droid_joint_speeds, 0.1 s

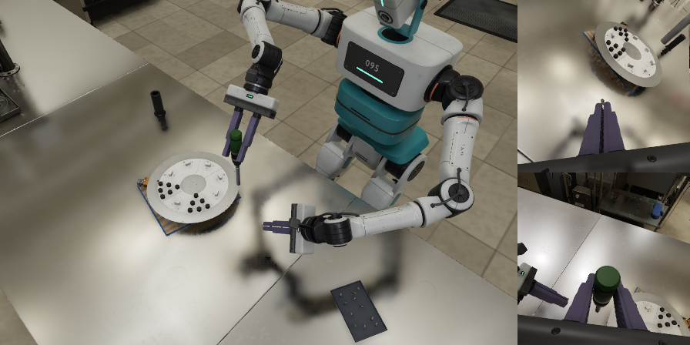R joints 115 24 -101 86 -98 56 47, 648 -25 331, 65 28 -71, 39 -92 -1, 30. L joints 67 34 -71 65 -66 58 -17, 616 87 96, 17 -74 -65, -57 -61 55, 2. Torso joints 323. Base. Camera 1029 515 1025, -43 -49 -76, -77 64 1

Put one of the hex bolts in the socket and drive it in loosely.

[0.00, 0.00, 0.00, 0.00, 0.00, 0.00, 0.00, 1.00, -0.11, -0.13, 0.13, 0.00, -0.02, -0.15, -0.65, 1.00, 0.000, 0.000, 0.000, 0.00]
